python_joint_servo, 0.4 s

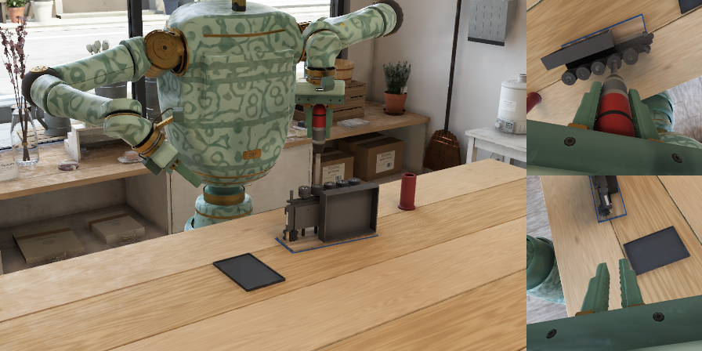R joints 34 81 -31 106 144 -79 133, 432 -330 197, 13 69 -71, 98 -18 0, 14. L joints 118 8 -102 89 139 -98 68, 463 -17 264, 0 1 -100, -65 -76 -1, 31. Torso joints 292. Base. Camera 1655 -979 680, -78 53 -32, 56 83 1
right.servo_j([0.595, 1.418, -0.536, 1.853, 2.521, -1.372, 2.317])
right.gripper.move(0.014)
left.servo_j([2.060, 0.133, -1.782, 1.551, 2.430, -1.718, 1.180])
left.gripper.move(0.031)
torso.move(0.292)
base.move(0.000, 0.000, 0.000)

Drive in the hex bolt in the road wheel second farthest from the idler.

left.servo_j([2.059, 0.140, -1.782, 1.557, 2.428, -1.717, 1.179])
left.gripper.move(0.000)
